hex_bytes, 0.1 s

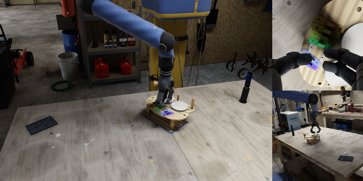R 149 663 1008, 1 100 0, 50 0 87, 22, tips 0 -23 158, 15 21 160, -15 21 160. Base. Camera 793, 0 50 87, 100 0 0

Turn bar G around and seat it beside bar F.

7FE7FD8018068176B4DB5800800800800800800800800800800800800
